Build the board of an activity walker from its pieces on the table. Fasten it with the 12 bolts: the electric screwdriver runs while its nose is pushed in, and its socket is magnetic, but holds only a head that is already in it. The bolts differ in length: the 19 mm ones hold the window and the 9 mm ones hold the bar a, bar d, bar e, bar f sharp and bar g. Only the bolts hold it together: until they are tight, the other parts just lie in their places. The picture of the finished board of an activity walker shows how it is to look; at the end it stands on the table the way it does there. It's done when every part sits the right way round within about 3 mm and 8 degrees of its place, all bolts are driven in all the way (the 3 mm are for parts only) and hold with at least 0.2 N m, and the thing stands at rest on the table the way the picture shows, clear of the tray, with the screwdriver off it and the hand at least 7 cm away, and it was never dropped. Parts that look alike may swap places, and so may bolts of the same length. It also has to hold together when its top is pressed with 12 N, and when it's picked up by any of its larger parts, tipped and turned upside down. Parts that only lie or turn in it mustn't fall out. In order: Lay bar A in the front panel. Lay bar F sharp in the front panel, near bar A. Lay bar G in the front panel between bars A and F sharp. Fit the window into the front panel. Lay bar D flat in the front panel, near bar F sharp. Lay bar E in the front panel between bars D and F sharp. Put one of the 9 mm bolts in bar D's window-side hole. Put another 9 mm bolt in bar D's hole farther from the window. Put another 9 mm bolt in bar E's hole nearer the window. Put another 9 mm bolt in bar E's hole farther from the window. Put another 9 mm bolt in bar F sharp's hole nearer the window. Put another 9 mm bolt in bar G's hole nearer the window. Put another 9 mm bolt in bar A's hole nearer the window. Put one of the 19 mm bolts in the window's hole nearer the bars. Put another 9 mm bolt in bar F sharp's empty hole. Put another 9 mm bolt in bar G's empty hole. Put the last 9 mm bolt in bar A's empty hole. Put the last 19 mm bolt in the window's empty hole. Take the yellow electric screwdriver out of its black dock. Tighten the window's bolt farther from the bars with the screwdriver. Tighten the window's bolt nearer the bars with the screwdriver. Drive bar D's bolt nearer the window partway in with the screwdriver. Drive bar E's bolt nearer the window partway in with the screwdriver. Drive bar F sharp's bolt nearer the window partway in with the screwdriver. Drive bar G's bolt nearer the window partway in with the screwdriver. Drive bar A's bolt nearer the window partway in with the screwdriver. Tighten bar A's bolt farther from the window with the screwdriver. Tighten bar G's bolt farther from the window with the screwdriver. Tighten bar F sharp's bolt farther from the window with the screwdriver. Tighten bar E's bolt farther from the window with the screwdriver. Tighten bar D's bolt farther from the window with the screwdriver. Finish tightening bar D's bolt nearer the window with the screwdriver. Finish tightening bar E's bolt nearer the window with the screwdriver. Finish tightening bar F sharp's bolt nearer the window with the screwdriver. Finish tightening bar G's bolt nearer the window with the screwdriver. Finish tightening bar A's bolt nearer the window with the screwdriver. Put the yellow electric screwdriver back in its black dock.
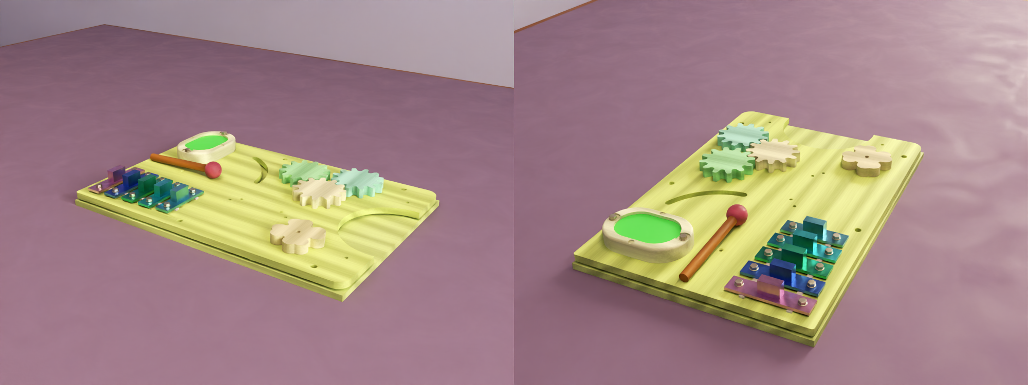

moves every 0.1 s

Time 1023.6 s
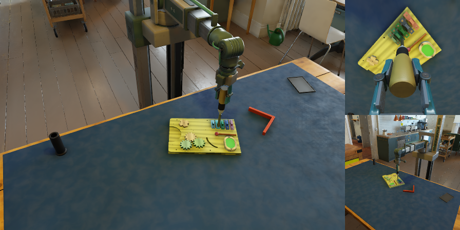C542 R548668460500600500572500431034e540611484

R501501501500500501500
R501501501499500501500
R501502501
R501502501
